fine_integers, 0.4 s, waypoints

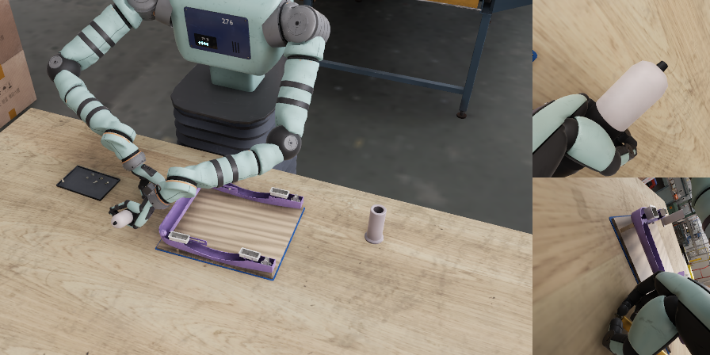R 438 -50 -1, 30 3 -95, -15 99 -1, 1, tips 16 29 90, 15 48 90, 5 37 58. L 569 -85 64, 15 -99 -5, -40 -11 91, 0, tips 13 -31 102, 17 -37 103, 4 -36 101. Base. Camera 1477 688 1132, -71 -28 -64, -37 93 1
43750,-5048,-147,-2132,28270,179,85,1582,2898,8964,1548,4836,9032,537,3651,5842,56891,-8463,6390,16247,-2220,4357,0,1263,-3137,10182,1706,-3659,10310,352,-3553,10088,0,0,0

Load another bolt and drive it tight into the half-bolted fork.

43362,-5102,911,-2118,28257,193,30,1586,2942,9000,1522,4859,9063,534,3649,5852,56850,-8478,6386,16288,-2177,4383,0,1948,-4926,9481,1520,-1635,8997,375,-3521,10087,1,-3,0
